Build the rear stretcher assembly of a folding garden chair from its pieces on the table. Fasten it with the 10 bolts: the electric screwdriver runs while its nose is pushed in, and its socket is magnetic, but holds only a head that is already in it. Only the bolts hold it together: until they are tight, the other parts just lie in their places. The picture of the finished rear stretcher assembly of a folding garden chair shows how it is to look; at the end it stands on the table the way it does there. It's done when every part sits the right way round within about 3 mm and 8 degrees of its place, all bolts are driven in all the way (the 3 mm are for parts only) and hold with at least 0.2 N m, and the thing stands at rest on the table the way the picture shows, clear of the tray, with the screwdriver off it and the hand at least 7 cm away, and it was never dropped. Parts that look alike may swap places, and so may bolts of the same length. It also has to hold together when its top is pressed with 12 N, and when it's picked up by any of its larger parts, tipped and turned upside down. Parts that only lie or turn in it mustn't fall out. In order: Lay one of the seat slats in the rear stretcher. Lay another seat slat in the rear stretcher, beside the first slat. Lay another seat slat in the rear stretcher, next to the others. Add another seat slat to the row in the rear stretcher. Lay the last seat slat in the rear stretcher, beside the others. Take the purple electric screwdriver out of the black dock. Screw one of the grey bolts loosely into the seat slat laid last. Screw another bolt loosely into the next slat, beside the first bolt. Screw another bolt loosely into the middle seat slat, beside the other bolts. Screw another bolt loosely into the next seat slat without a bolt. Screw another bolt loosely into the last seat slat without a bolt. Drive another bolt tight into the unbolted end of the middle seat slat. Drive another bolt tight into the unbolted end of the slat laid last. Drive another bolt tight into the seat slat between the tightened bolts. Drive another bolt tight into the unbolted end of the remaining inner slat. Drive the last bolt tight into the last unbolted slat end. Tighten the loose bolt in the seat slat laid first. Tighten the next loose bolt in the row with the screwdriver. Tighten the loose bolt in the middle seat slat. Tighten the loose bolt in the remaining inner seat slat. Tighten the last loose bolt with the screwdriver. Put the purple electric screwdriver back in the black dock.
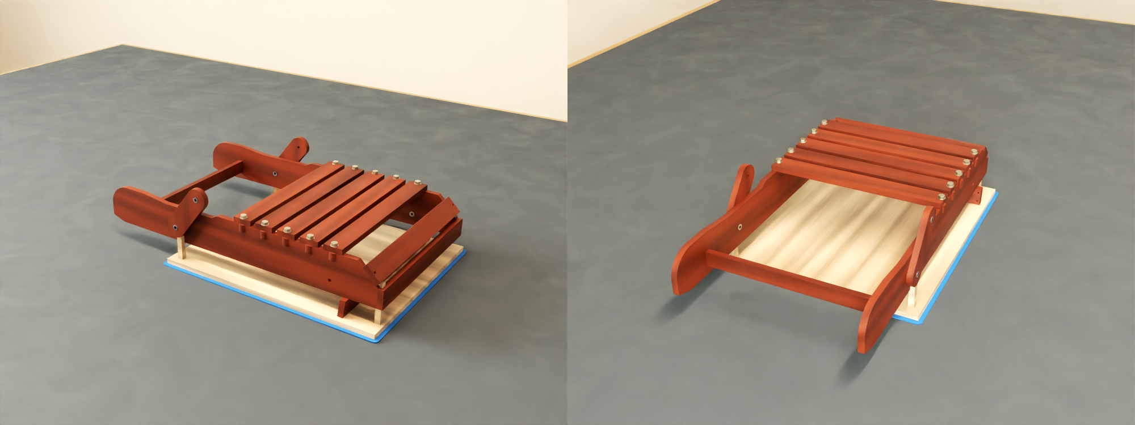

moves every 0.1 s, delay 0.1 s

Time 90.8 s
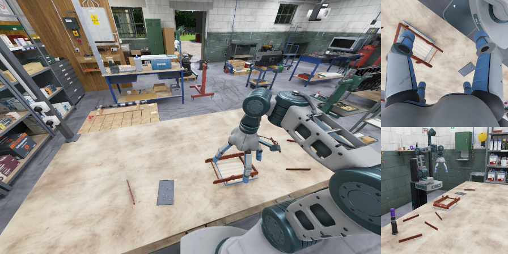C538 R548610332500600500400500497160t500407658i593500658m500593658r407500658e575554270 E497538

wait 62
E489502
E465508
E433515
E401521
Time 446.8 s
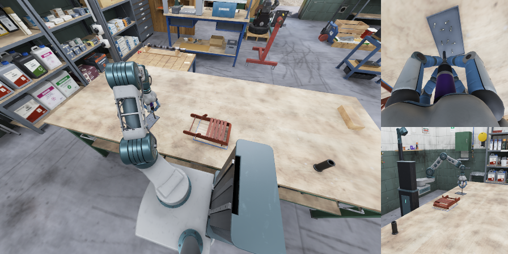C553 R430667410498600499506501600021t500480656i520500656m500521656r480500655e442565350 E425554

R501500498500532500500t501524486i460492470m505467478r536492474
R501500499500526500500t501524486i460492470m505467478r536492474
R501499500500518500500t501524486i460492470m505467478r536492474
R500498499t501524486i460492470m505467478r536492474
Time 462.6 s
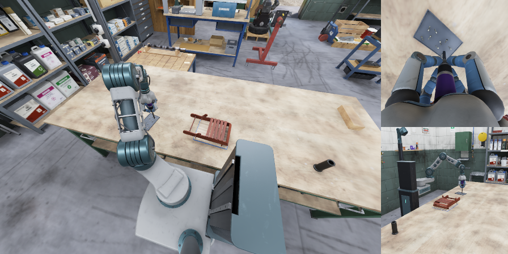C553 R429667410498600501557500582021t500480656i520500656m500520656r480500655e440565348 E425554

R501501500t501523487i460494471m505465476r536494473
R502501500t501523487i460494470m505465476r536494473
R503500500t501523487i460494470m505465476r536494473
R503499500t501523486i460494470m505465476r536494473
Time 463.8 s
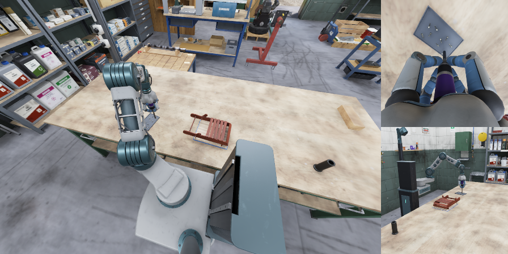C553 R431666410498600502557500582021t500480656i520500656m500520656r480500655e441564347 E425554

R503498498t501523487i460494471m505465476r536494473
R503498498t501523487i460494470m505465476r536495473
R503498499t501523487i460494471m505465476r536495473
R503499499t501523487i460494471m505465476r536495473
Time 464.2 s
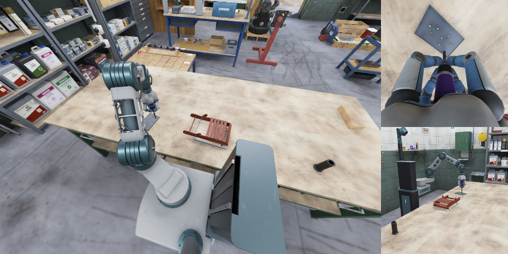C553 R432665409498600502557500582021t500480656i520500656m500520656r480500655e442563347 E425554

R503500498t501523487i460494471m505465476r536495473
R503500498t501523487i460494471m505465476r536495473
Rt501523487i460494471m505465476r536495473
R500499500t501523487i460494471m505465476r536495473
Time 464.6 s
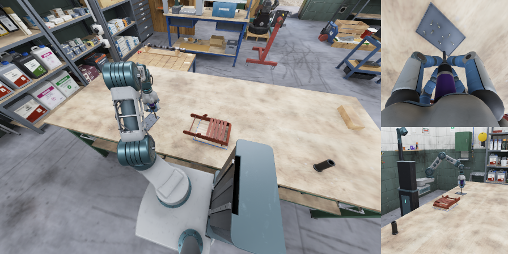C553 R433665409498600501557500582021t500480656i520500656m500520656r480500655e442563346 E425554

R500498500t501523487i460494471m505465476r536495473
R500497501t501523487i460494470m505465476r536495473
R501496500t501523487i460494470m505465476r536495473
R503496500t501523486i460494470m505465475r536495472
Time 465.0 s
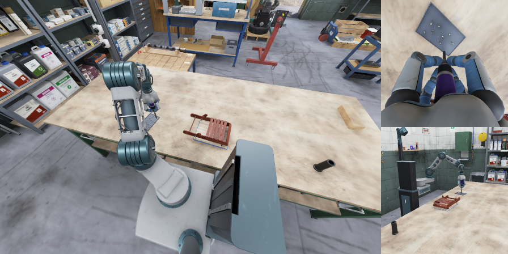C553 R434664409498600501557500582021t500480656i520500656m500520656r480500655e442563346 E425554

R505496501t501523486i460494470m505465475r536495472
R506497502t501523486i460494470m505465475r536495472
R506497502t501523487i460494471m505465476r536495473
R504498501t501523487i460494471m505465476r536495473
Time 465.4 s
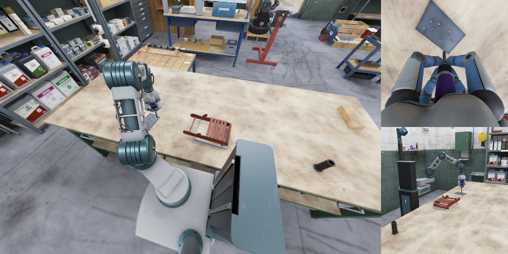C553 R436663409498600501557500582021t500480656i520500656m500520656r480500655e443562346 E425554

Rt501523487i460494471m505465476r536495473
Rt501523486i460494470m505465475r536495473
Rt501523487i460494470m505465476r536495473
Rt501523487i460494470m505465476r536495473
Rt501523486i460494470m505465475r536495472
Rt501523486i460494470m505465475r536495473
Rt501523487i460494470m505465475r536495473
Rt501523487i460494470m505465475r536495473
Rt501523487i460494470m505465475r536495473
Rt501523486i460494470m505465475r536495472
Rt501523486i460494470m505465475r536495473
Rt501523487i460494470m505465475r536495473
Rt501523487i460494470m505465475r536495473
Rt501523487i460494470m505465475r536495473
Rt501523487i460494470m505465475r536495473
Rt501523487i460494470m505465475r536495473
Rt501523487i460494470m505465475r536495473
Rt501523487i460494470m505465475r536495473
Rt501523487i460494470m505465475r536495473
Rt501523487i460494470m505465475r536495473
Rt501523487i460494470m505465475r536495473
Rt501523487i460495470m505465475r536495473
Rt501523487i460495470m505465475r536495473
Rt501523487i460495470m505465475r536495473
Rt501523487i460495470m505465475r536495473
Rt501523487i460495470m505465475r536495473
Rt501523487i460495470m505465475r536495473
Rt501523487i460495470m505464475r536495473
Rt501523487i460495470m505464475r536495473
Rt501523487i460495470m505464475r536495473
Rt501523487i460495470m505464475r536495473
Rt501523487i460495470m505464475r536495473
Rt501523487i460495470m505464475r536495473
Rt501523487i460495470m505464475r536495473
Rt501523487i460495470m505464475r536495473
Rt501523487i460495470m505464475r536495473
Rt501523487i460495470m505464475r536495473
Rt501523487i460495470m505464475r536495473
Rt501523487i460495470m505464475r536495473
Rt501523487i460495470m505464475r536495473
Rt501523487i460495470m505464475r536495473
Rt501523487i460495470m505464475r536495473
Rt501523487i460495470m505464475r536495473
Rt501523487i460495470m505464475r536495473
R499500499t501523487i460495470m505464475r536495473
R497502498t501523487i460495470m505464475r536495473
R495502497t501523487i460495470m505464475r536495473
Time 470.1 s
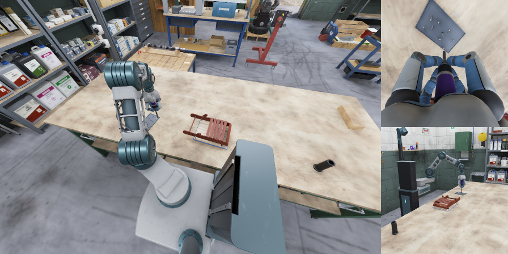C553 R436663409498600501557500582021t500480656i520500656m500520656r480500655e444562346 E425554

R495500497t501523487i460495470m505464475r536495473
R496499497t501523487i460495470m505464475r536495473
R498500498t501523487i460495470m505464475r536495473
R499500500t501523487i460495470m505464475r536495473
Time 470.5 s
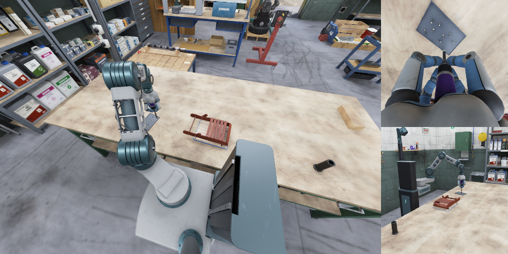C553 R434664408498600501557500582021t500480656i520500656m500520656r480500655e443562346 E425554

Rt501523487i460495470m505464475r536495473
R500499500t501523487i460495470m505464475r536495473
Rt501523487i460495470m505464475r536495473
Rt501523487i460495470m505464475r536495473
Rt501523487i460495470m505464475r536495473
Rt501523487i460495470m505464475r536495473
Rt501523487i460495470m505464475r536495473
Rt501523487i460495470m505464475r536495473
Rt501523487i460495470m505464475r536495473
Rt501523487i460495470m505464475r536495473
Rt501523487i460495470m505464475r536495473
Rt501523487i460495470m505464475r536495473
Rt501523487i460495470m505464475r536495473
Rt501523487i460495470m505464475r536495473
Rt501523487i460495470m505464475r536495473
Rt501523487i460495470m505464475r536495473
R499500500t501523487i460495470m505464475r536495473
Rt501523487i460495470m505464475r536495473
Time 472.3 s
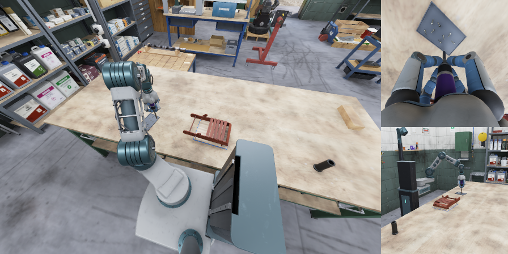C553 R434664408498600501557500582021t500480656i520500656m500520656r480500655e442563346 E425554

Rt501523487i460495470m505464475r536495473
Rt501523487i460495470m505464475r536495473
Rt501523487i460495470m505464475r536495473
Rt501523487i460495470m505464475r536495473
Rt501523487i460495470m505464475r536496473
Rt501523487i460495470m505464475r536496473
Rt501523487i460495470m505464475r536496473
Rt501523487i460495470m505464475r536496473
Rt501523487i460495470m505464475r536496473
Rt501523487i460495470m505464475r536496473
Rt501523487i460495470m505464475r536496473
Rt501523487i460495470m505464475r536496473
Rt501523487i460495470m505464475r536496473
Rt501523487i460495470m505464475r536496473
Rt501523487i460495470m505464475r536496473
Rt501523487i460495470m505464475r536496473
Rt501523487i460495470m505464475r536496473
Rt501523487i460495470m505464475r536496473
Rt501523487i460495470m505464475r536496473
R500499499t501523487i460495470m505464475r536496473
Rt501523487i460495470m505464475r536496473
Rt501523487i460495470m505464475r536496473
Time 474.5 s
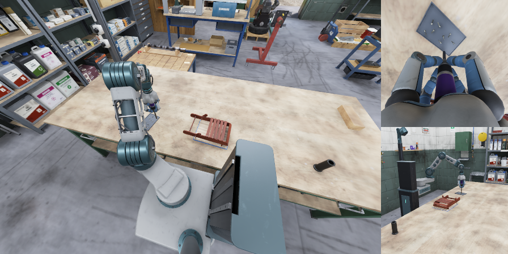C553 R434665408498600501557500582021t500480656i520500656m500520656r480500655e442563346 E425554

Rt501523487i460495470m505464475r536496473
Rt501523487i460495470m505464475r536496473
Rt501523487i460495470m505464475r536496473
Rt501523487i460495470m505464475r536496473
Rt501523487i460495470m505464475r536496473
Rt501523487i460495470m505464475r536496473
Rt501523487i460495470m505464475r536496473
Rt501523487i460495470m505464475r536496473
Rt501523487i460495470m505464475r536496473
Rt501523487i460495470m505464475r536496473
Rt501523487i460495470m505464475r536496473
Rt501523487i460495470m505464475r536496473
Rt501523487i460495470m505464475r536496473
Rt501523487i460495470m505464475r536496473
Rt501523487i460495470m505464475r536496473
Rt501523487i460495470m505464474r536496473
Rt501523487i460495470m505464474r536496473
R501499500t501523487i460496470m505464475r536496473
Rt501523487i460496470m505464475r536496473
Rt501523487i460496470m505464474r536496473
Rt501523487i460496470m505464474r536496473
Rt501523487i460496470m505464474r536496473
Rt501523487i460496470m505464474r536496473
Rt501523487i460496470m505464474r536496473
Rt501523487i460496470m505464474r536496473
Rt501523487i460496470m505464474r536496473
Rt501523487i460496470m505464474r536496473
Rt501523487i460496470m505464474r536496473
Rt501523487i460496470m505464474r536496473
Rt501523487i460496470m505464474r536496473
Rt501523487i460496470m505464474r536496473
Rt501523487i460496470m505464474r536496473
Rt501523487i460496470m505464474r536496473
Rt501523487i460496470m505464474r536496473
Rt501523487i460496470m505464474r536496473
Rt501523487i460496470m505464474r536496473
Rt501523487i460496470m505464474r536496473
Rt501523487i460496470m505464474r536496473
Rt501523487i460496470m505464474r536496473
Rt501523487i460496470m505464474r536496473
R500498500t501523487i460496470m505464474r536496473
Rt501523487i460496470m505464474r536496473
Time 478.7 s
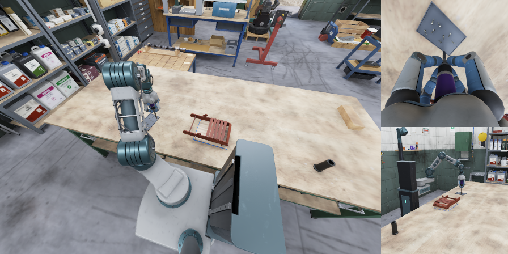C553 R434665408498600501557500582021t500480656i520500656m500520656r480500655e442563346 E425554

Rt501523487i460496470m505464474r536496473
Rt501523487i460496469m505464474r536496473
Rt501523487i460496469m505464474r536496473
Rt501523487i460496470m505464474r536496473
Rt501523487i460496470m505463474r537496473
Rt501523487i460496470m505463474r537496473
Rt501523487i460496470m505463474r536496473
Rt501523487i460496470m505463474r536496473
Rt501523487i460496470m505463474r536496473
Rt501523487i460496469m505463474r537496473
Rt501523487i460496469m505463474r537496473
Rt501523487i460496470m505463474r537496473
Rt501523487i460496470m505463474r536496473
Rt501523487i460496470m505463474r536496473
Rt501523487i460496470m505463474r537496473
Rt501523487i460496469m505463474r537496473
Rt501523487i460496469m505463474r537496473
R500500500t501523487i460496470m505463474r536496473
R500502500t501523487i460496470m505463474r537496473
R500504500500498501500t501523487i460496470m505463474r537496473
R500502500500481501500t501523487i460496469m505463474r537496473
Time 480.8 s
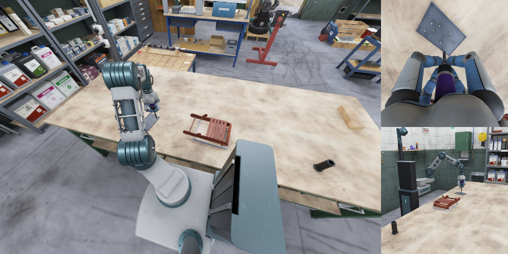C553 R434665408498600501557500582021t500480656i520500656m500520656r480500655e442563346 E425554

R500500500500461500500t501523487i460496470m505463474r536496473
R500499501500451500500t501523487i460496470m505463474r537496473
R500498500500454500500t501523487i460496470m505463474r537496473
R500498500500487500500t501523487i460496469m505463474r537496473
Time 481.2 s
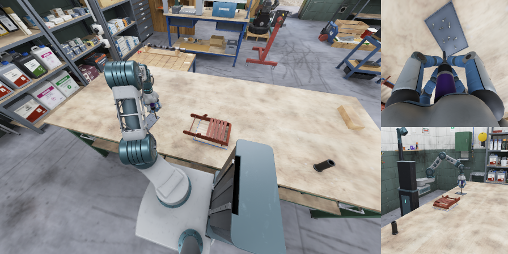C553 R434665408497600500513501599021t500480656i520500656m500520656r480500655e444563347 E425554

R499499500500526500500t501523487i460496469m505463474r537496473
R499499499500547500500t501523487i460496470m505463474r537496473
R500499499500549500500t501523487i460496470m505463474r537496473
R501500500500533500500t501523487i460496470m505463474r537496473
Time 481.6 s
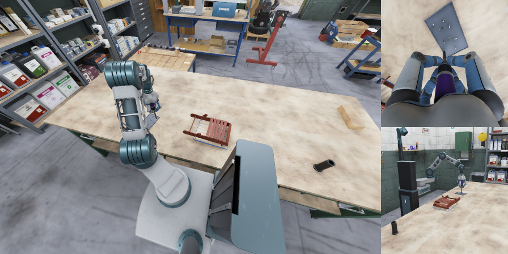C553 R434665408497600500531501595021t500480656i520500656m500520656r480500655e443563347 E425554

Rt501523487i460496469m505463474r537496473
R500500500t501523487i460496469m505463474r537497473
Rt501523487i460496470m505463474r537497473
Rt501523487i460496470m505463474r537497473
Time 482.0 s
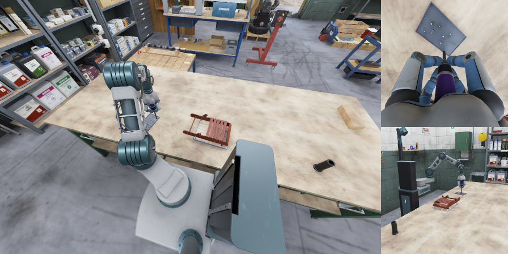C553 R434666408497600501557501582021t500480656i520500656m500520656r480500655e443563346 E425554

Rt501523487i460496470m505463474r537497473
Rt501523488i460496470m505463474r537497473
Rt501523488i460496470m505463474r537497473
Rt501523487i460496470m505463474r537497473
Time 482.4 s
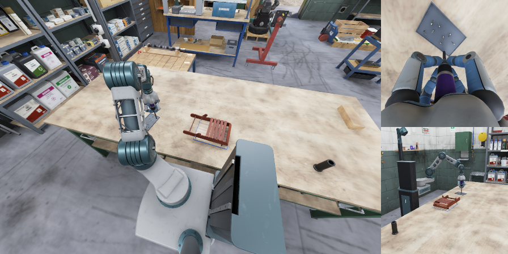C553 R434666408497600501557501582021t500480656i520500656m500520656r480500655e443563347 E425554

Rt501523487i460496470m505463474r537497473
Rt501523487i460496469m505463474r537497473
R500496500t501523487i460496470m505463474r537497473
R500492500t501523487i460496470m505463474r537497473
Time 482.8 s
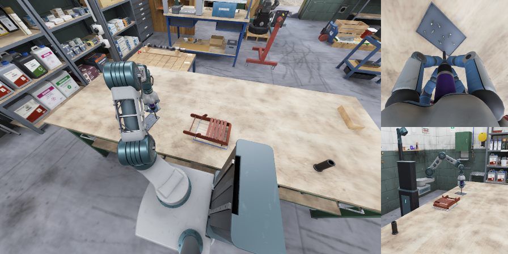C553 R434665408497600501557501582021t500480656i520500656m500520656r480500655e443563346 E425554

R500485500500501500500t501523487i460496469m505463474r537497473
R500479500500503500500t501523487i459496469m505463474r537497473
R500473500500505500500t501523487i460496469m505463474r537497473
R501468500500506500500t501523487i460496470m505463474r537497473
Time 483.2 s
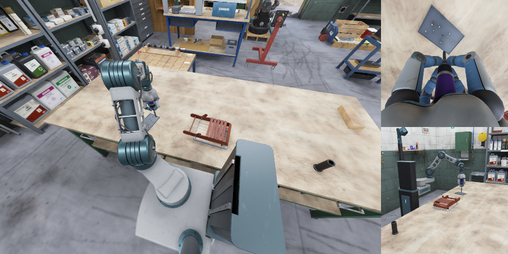C553 R434659408497600501559501581021t500480656i520500656m500520656r480500655e443561344 E425554

R504466498500507500500t501523487i460496470m505463474r537497473
R509468495500509500500t501523487i460496470m505463474r537497473
R516474492500510500500t501523487i459496469m505463474r537497473
R522481488500511500500t501523487i459496469m505463474r537497473
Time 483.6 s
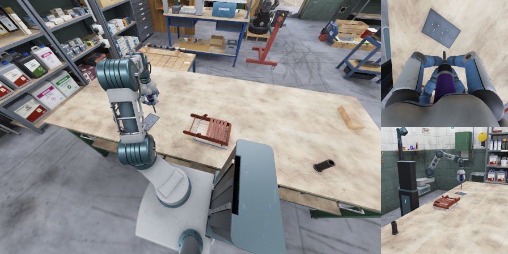C553 R436645407498600502568500573021t500480656i520500656m500520656r480500655e444557339 E425554

R529488484500511500500t501523487i460496470m505463474r537497473
R534493481500512500500t501523487i460496470m505463474r537497473
R540496479499513499500t501523487i460496470m505463474r537497473
R544497477499513499500t501523487i459496469m505463474r537497473
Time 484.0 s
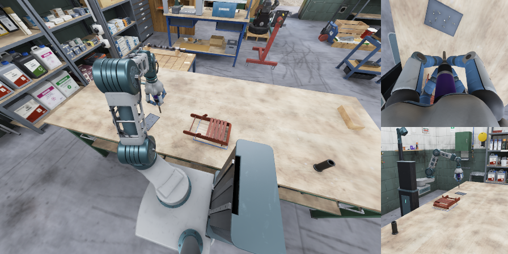C553 R449641400498600503580500560021t500480656i520500656m500520656r480500655e448553331 E425554

R546498476500513500500t501523487i459496469m505463474r537497473
R547499476500513500500t501523487i460496470m505463474r537497473
R547499477499514500500t501523487i460496470m505463474r537497473
R547499477499514500500t501523487i460496470m505463474r537497473
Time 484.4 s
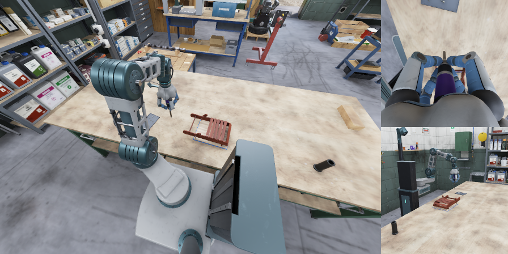C553 R469640389498600503590500543021t500480656i520500656m500520656r480500655e453550323 E425554

R546498477500514499500t501523487i459496469m505463474r537497473
R546497476500514499500t501523487i459496469m505463474r537497473
R546497476499514500500t501523487i460496470m505463474r537497473
R546499477499513500500t501523487i460496470m505463474r537497473
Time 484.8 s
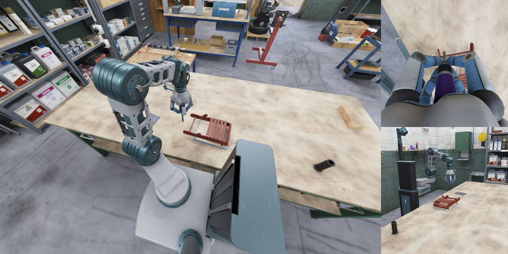C553 R489640379499600503597500523021t500480656i520500656m500520656r480500655e457548318 E425554

R546500477499513499500t501523487i460496470m505463474r537497473
R546499477500512499500t501523487i459496469m505463474r537497473
R546499476500511500500t501523487i459496469m505463474r537497473
R545500476500511500500t501523487i460496470m505463474r537497473
